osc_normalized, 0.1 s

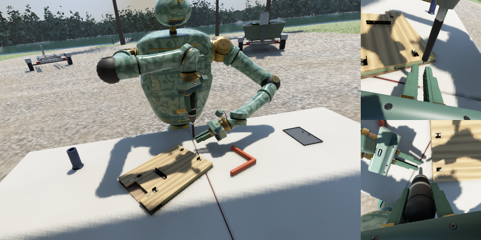R 366 16 215, 1 0 -100, 67 -75 1, 35. L 370 35 54, 3 -94 -35, -100 -4 1, 10. Base. Camera 1126 -124 534, -89 10 -44, 15 98 -9

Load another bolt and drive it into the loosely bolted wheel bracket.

[0.022, -0.084, -0.020, 0.000, 0.000, 0.000, 0.99, 0.051, -0.025, 0.043, 0.032, 0.000, -0.039, 0.82, 0.000, 0.000, 0.000]
